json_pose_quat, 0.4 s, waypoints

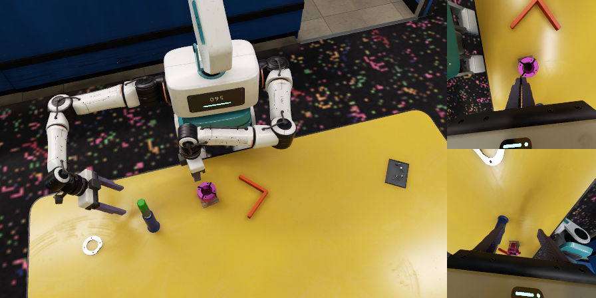R 370 -403 111, -1 55 -83, -100 -7 -3, 90. L 344 -114 143, 1 0 -100, 98 18 1, 4. Base. Camera 1045 -69 1379, -54 5 -84, 16 99 -5
{"right": {"position": [0.370, -0.403, 0.111], "rotation": [0.208, -0.705, 0.648, 0.201], "gripper": 0.090}, "left": {"position": [0.344, -0.114, 0.143], "rotation": [0.003, 0.638, 0.770, 0.002], "gripper": 0.004}, "base": [0.000, 0.000, 0.000]}

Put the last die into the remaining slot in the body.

{"right": {"position": [0.426, -0.481, 0.090], "rotation": [0.089, -0.742, 0.660, 0.081]}, "left": {"position": [0.356, -0.112, 0.136], "rotation": [0.006, 0.840, 0.542, 0.002], "gripper": 0.000}}
